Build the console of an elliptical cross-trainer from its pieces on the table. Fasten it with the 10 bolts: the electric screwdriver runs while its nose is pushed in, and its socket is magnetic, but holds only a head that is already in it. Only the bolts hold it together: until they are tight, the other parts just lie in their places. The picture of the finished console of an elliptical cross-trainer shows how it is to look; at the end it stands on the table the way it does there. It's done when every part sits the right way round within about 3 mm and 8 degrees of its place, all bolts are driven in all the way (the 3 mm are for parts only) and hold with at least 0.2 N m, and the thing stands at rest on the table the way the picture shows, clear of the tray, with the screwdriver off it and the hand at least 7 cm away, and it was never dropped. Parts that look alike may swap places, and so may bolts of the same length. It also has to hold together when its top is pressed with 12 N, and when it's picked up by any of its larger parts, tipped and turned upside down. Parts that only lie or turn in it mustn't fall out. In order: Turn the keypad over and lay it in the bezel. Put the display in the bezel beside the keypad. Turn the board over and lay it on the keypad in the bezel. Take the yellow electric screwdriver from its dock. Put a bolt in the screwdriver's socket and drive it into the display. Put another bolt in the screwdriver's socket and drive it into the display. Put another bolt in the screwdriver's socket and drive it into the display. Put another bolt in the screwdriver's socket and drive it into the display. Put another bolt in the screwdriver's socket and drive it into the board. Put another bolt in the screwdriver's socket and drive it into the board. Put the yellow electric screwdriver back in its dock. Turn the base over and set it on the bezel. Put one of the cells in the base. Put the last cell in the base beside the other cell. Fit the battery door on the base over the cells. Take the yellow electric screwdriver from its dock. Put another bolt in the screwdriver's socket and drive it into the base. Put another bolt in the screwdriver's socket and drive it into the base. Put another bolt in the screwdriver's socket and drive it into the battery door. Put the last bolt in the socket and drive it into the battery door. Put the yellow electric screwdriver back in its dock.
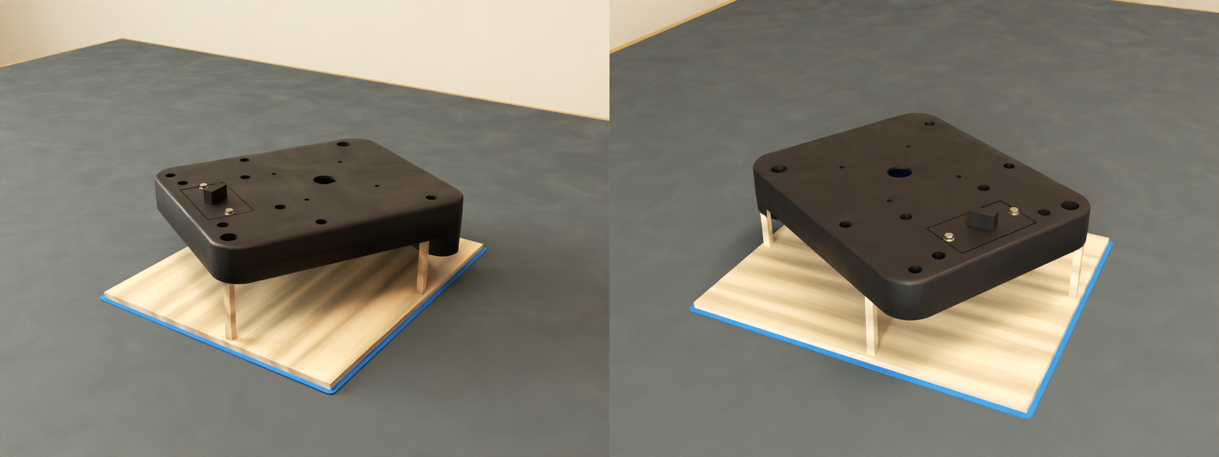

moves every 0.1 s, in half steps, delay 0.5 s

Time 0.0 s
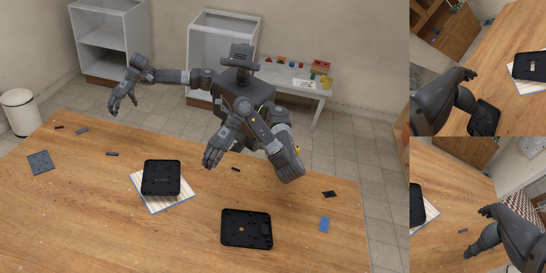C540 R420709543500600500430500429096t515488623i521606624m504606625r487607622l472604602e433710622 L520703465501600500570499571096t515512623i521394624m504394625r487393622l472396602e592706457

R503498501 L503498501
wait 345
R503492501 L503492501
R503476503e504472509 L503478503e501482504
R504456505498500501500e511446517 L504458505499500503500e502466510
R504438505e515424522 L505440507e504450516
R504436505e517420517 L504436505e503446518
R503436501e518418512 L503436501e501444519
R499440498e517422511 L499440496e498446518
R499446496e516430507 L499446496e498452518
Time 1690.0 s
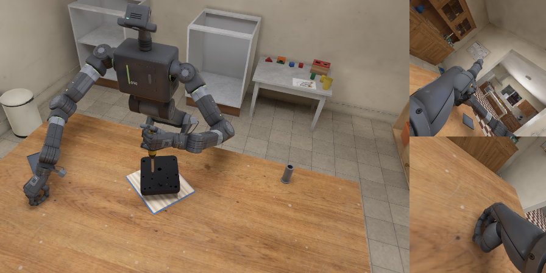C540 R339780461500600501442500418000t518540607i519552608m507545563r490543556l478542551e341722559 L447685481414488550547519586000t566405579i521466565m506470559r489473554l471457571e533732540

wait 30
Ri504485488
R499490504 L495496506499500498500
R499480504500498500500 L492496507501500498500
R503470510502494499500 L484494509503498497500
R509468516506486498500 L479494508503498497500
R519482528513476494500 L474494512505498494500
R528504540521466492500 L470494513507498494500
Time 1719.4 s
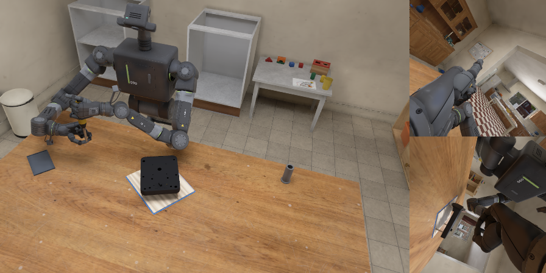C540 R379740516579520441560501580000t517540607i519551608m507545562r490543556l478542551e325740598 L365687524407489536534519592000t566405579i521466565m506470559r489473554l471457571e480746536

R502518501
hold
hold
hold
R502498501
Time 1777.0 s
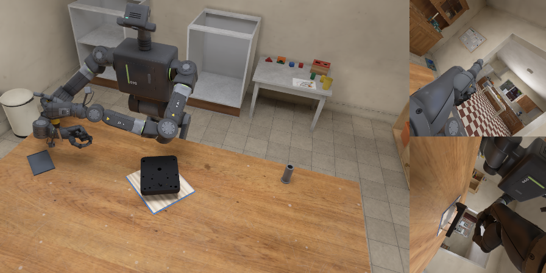C540 R378745516576519438563500577000t518540606i519552608m506545563r490543556l478542551e322738602 L343682517416491553551517584000t565405579i521466565m506470559r489473554l471457571e468718517

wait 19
L505496503
L515498508498504501500
L529502514498508501500
L544506523500514500500
L553508526499516498500
L558508529499518498500
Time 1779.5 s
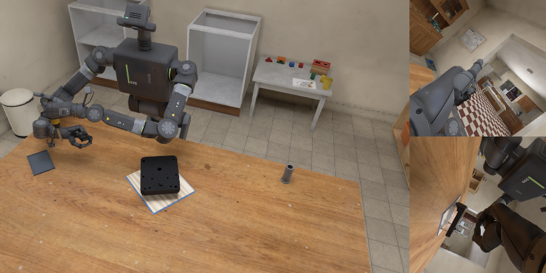C540 R378745516576519438563500577000t518540606i519552608m506545563r490543556l478542551e322738602 L343681517416491553551517584000t565405579i521466565m506470559r489473554l471457571e468718517

L558508529498520499500
L558510529500520500500
L558510527500520500500
L553508526499518498500
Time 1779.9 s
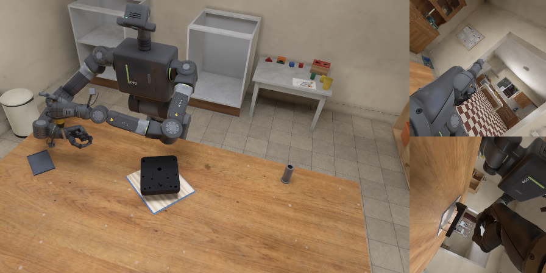C540 R378745516576519438563500577000t518540606i519552608m506545563r490543556l478542551e322738602 L350683520420491559557517580000t565405579i521466565m506470559r489473554l471457571e476716514

L547504524498516499500
L535506519
L522510512498506501500
L512508505498504501500
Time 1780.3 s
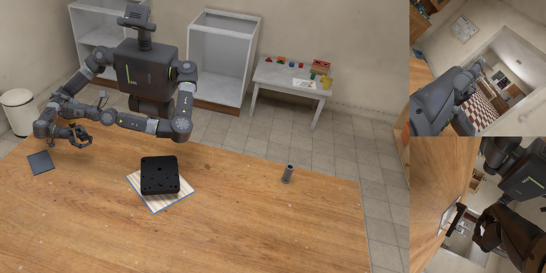C540 R378745516576519438563500577000t518540606i519552608m506545563r490543556l478542551e322738602 L361686526428490569567517573000t565405579i521466565m506470559r489473554l471457571e488708511

hold
L503496503
hold
hold
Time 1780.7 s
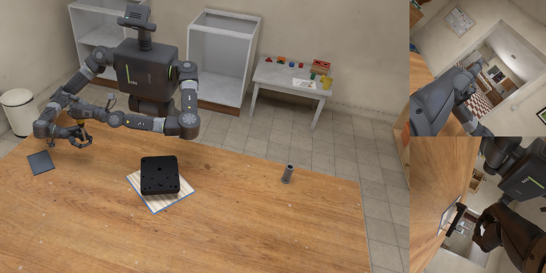C540 R378745516576519438563500577000t518540606i519552608m506545563r490543556l478542551e322738602 L368688529433491573572517568000t565405579i521466565m506470559r489473554l471457571e494702510

hold
hold
hold
hold
hold
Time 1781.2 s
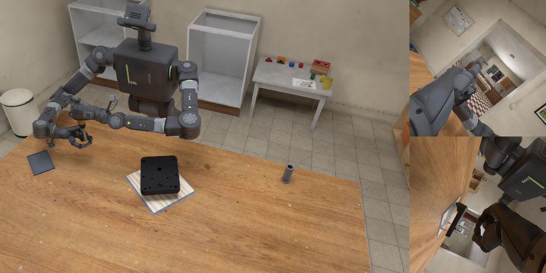C540 R378745516576519438563500577000t518540606i519552608m506545563r490543556l478542551e322738602 L368688529434491574573517567000t565405579i521466565m506470559r489473554l471457571e495702509

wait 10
R502494501
R503486503
R503482503
R504482505500502500500
R504486505
R503490503
R502492501
R502492501
hold
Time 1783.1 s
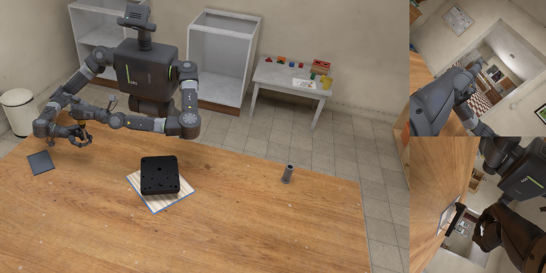C540 R379743516576520438563500577000t518540606i519552608m506545563r490543556l478542551e322738602 L368688529434491574573517567000t565405579i521466565m506470559r489473554l471457571e495702509

R502494501
R502494501
R502492501
hold
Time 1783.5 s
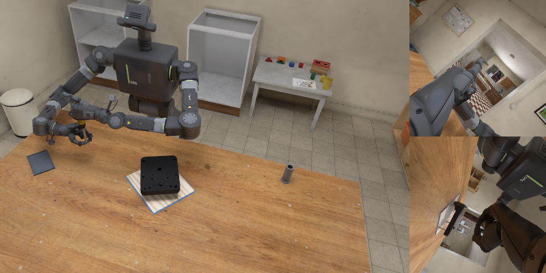C540 R379742517575519437564500577000t518540606i519552608m506545563r490543556l478542551e321737602 L368688529434491574573517567000t565405579i521466565m506470559r489473554l471457571e495702509

hold
hold
R502494501
Rt501516488
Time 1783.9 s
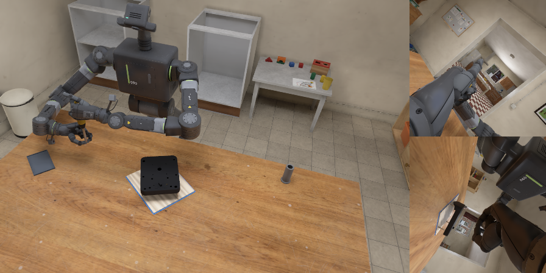C540 R379741517575519437564500577000t519540606i519552608m506545563r490543556l478542551e321737602 L368688529434491574573518567000t565405579i521466565m506470559r489473554l471457571e494701509

R502496499
hold
hold
Ri503485490
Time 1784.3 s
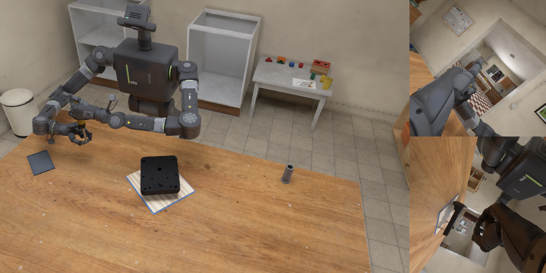C540 R379741517575519437564500577000t520540607i519552608m506545563r490543556l478542551e321737602 L368688529434491574573518567000t565405579i521466565m506470559r489473554l471457571e495701509

hold
hold
hold
hold
